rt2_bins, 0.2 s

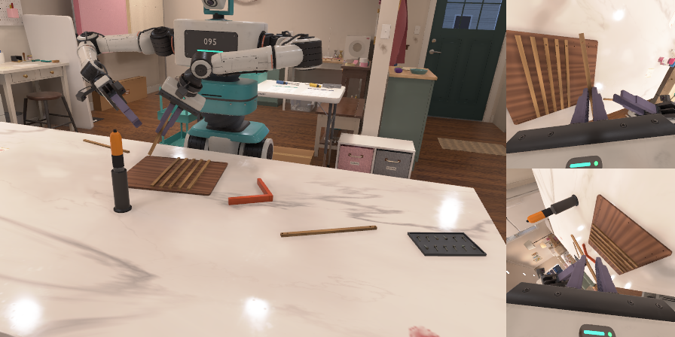R 408 -154 172, 30 81 -51, -74 -15 -66, 24. L 425 -47 158, -7 -57 -82, 34 -78 52, 9. Base. Camera 1454 561 495, -89 -26 -37, -30 95 4

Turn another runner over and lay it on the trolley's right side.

0 115 110 120 89 147 121 208 124 120 105 168 121 116 255 128 128 128
